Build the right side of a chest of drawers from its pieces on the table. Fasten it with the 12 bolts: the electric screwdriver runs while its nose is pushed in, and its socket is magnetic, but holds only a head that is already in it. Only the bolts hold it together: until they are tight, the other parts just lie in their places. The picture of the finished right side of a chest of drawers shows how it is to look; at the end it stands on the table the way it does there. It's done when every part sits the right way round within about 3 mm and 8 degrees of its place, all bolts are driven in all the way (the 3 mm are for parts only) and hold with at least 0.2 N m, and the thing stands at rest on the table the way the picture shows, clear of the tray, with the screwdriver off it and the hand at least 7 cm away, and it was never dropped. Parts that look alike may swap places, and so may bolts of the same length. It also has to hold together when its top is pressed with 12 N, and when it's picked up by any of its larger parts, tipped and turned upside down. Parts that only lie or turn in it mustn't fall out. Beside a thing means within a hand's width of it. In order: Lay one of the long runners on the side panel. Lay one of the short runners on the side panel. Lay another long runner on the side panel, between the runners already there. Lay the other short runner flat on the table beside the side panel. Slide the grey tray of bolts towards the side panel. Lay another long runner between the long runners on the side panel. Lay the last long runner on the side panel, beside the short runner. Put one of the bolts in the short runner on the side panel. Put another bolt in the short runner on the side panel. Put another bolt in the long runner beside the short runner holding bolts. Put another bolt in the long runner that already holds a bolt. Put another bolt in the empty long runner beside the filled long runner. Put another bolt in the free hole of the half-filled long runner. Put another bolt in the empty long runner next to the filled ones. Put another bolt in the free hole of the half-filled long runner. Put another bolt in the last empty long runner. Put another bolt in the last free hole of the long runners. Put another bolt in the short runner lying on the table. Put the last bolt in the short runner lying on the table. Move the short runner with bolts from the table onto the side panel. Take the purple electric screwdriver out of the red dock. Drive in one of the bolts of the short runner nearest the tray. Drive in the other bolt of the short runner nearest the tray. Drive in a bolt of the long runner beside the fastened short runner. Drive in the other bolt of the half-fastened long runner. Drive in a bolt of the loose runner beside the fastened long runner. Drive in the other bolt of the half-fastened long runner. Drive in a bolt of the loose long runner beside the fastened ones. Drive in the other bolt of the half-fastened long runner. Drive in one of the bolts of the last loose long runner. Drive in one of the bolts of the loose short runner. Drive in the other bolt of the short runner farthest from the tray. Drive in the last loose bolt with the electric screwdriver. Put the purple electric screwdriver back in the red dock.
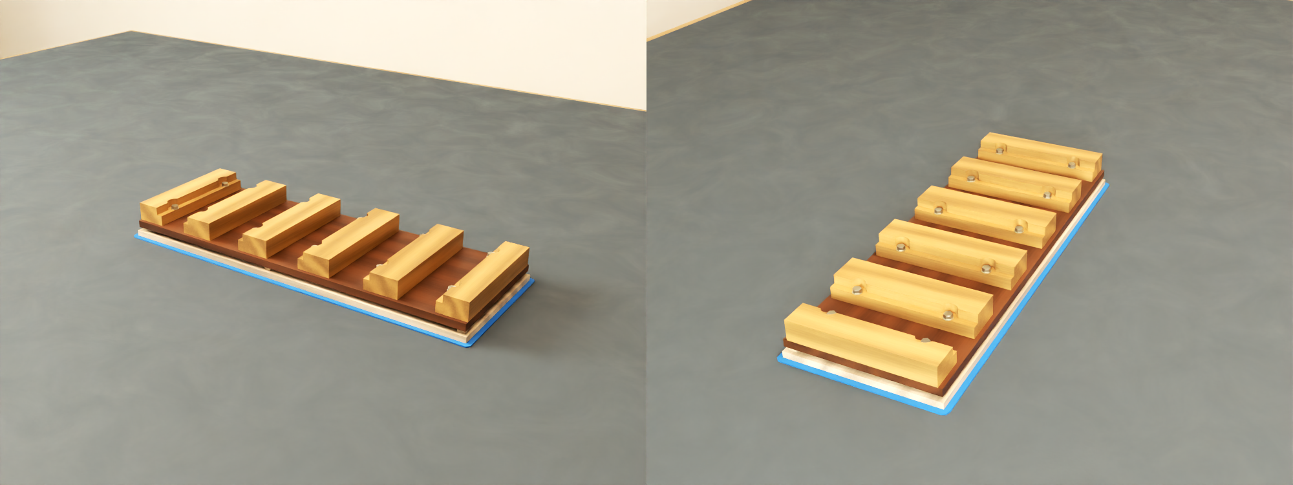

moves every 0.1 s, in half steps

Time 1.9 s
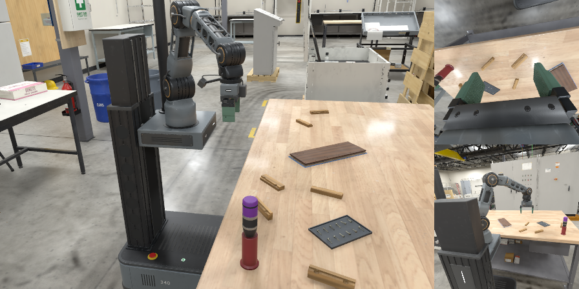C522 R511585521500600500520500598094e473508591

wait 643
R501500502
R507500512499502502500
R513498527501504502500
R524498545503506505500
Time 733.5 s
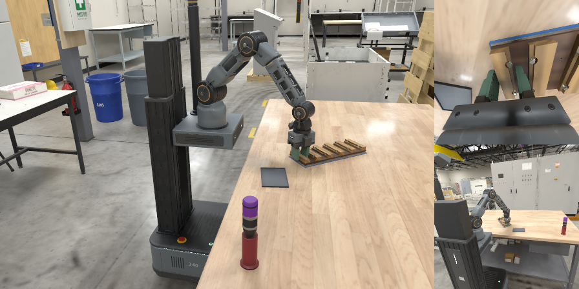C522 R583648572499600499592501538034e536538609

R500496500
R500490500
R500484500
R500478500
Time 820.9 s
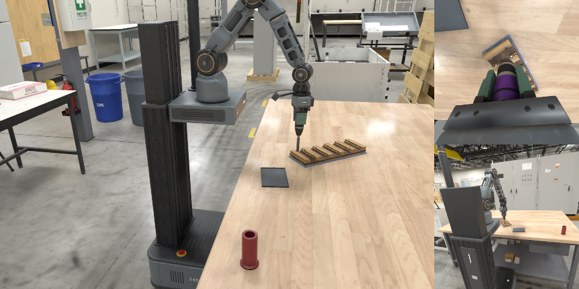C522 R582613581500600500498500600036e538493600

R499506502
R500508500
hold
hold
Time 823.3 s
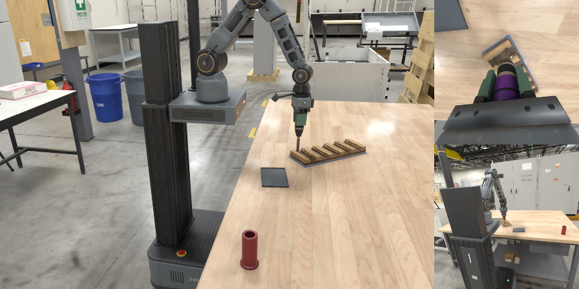C522 R582614581500600500498500600036e539493599

hold
hold
hold
hold
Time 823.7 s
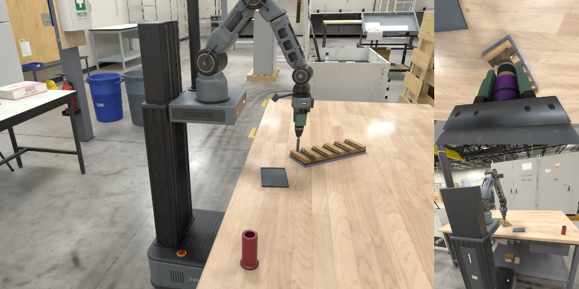C522 R582614581500600500498500600036e539494599

hold
R500508500
hold
hold
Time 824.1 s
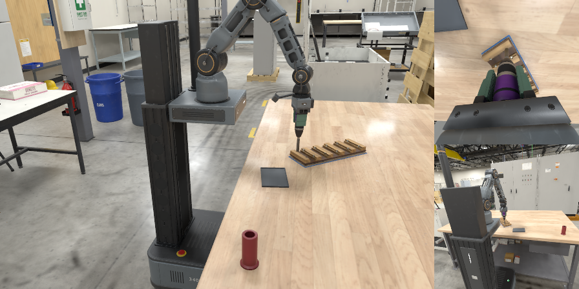C522 R582615581500600500498500600036e539494599

R499506502
hold
R499508502
hold
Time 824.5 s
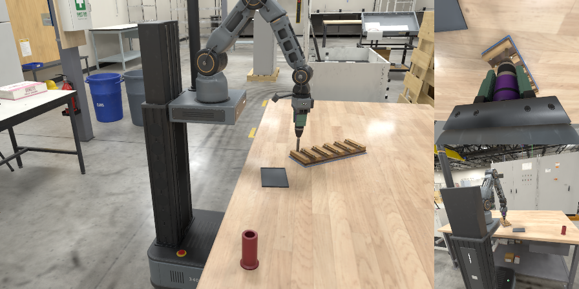C522 R582615581500600500498500600036e539494599

hold
hold
hold
hold
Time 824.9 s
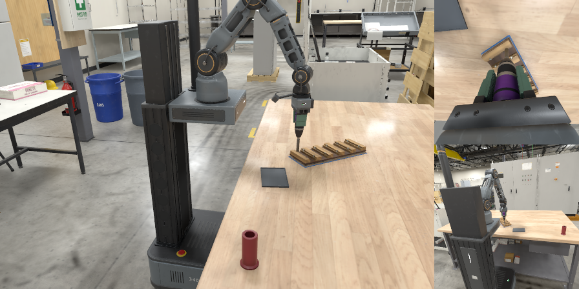C522 R582615581500600500498500600036e539494599

hold
hold
R499508502
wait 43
R500502500
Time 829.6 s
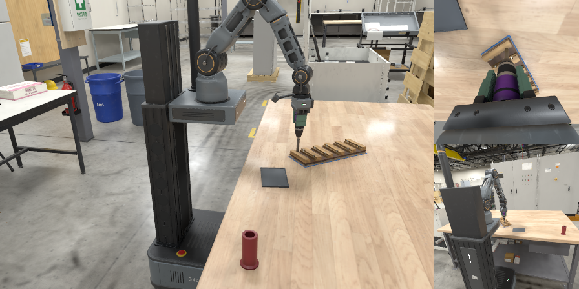C522 R582615581500600500498500600036e540494599

R500484500
R500464500
R498464501
R500474500
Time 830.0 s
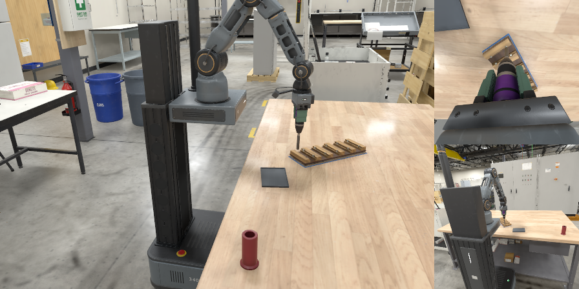C522 R582610581500600501498499600036e536491600

R507488496
R518494489
R529498480
R540500471
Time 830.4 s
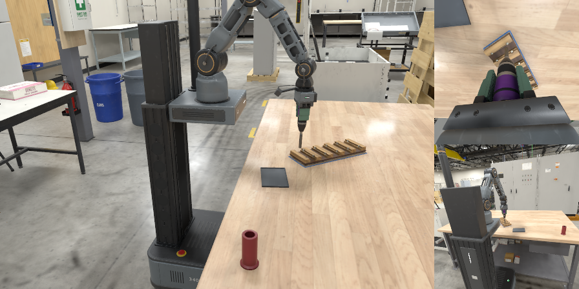C522 R584608580500600501498499600036e537492600

R546500466
R544500467
R534498477
R523498486
